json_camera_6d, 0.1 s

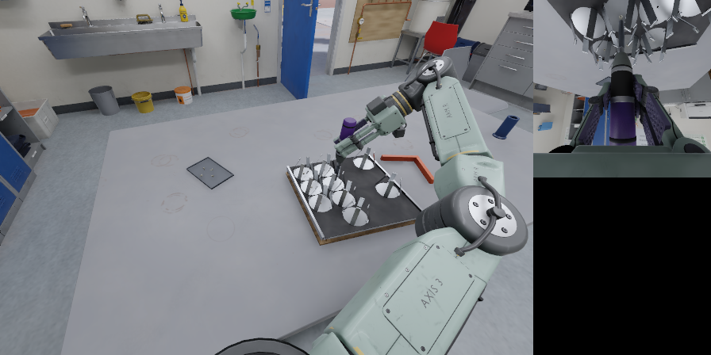R 207 -92 636, -72 52 46, 0 66 -75, 32. Base. Camera 537, 0 -74 -67
{"arm": {"position": [0.207, -0.092, 0.636], "rotation": [0.695, 0.540, 0.475, 0.003, 0.658, -0.753], "gripper": 0.032}, "base": [0.000, 0.000, 0.000]}

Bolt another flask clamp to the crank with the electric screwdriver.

{"arm": {"position": [0.207, -0.098, 0.631], "rotation": [0.694, 0.541, 0.475, 0.002, 0.658, -0.753], "gripper": 0.020}, "base": [0.000, 0.000, 0.000]}
